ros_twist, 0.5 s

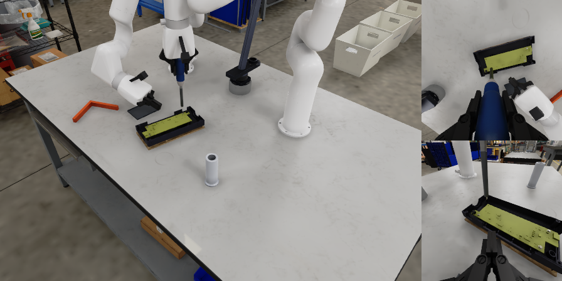R 398 -98 70, -31 86 -40, 94 34 0, 0. L 347 4 251, 0 -1 -100, 88 -47 1, 34. Camera 1011 800 818, -54 -52 -66, -70 72 0

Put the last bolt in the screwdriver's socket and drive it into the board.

right_twist: {linear: {x: 0.019, y: 0.146, z: -0.001}, angular: {x: -0.23, y: -0.08, z: 0.01}}
right_gripper: {position: 0.000}
left_twist: {linear: {x: -0.018, y: 0.046, z: -0.063}, angular: {x: 0.01, y: -0.01, z: -0.08}}
left_gripper: {position: 0.000}
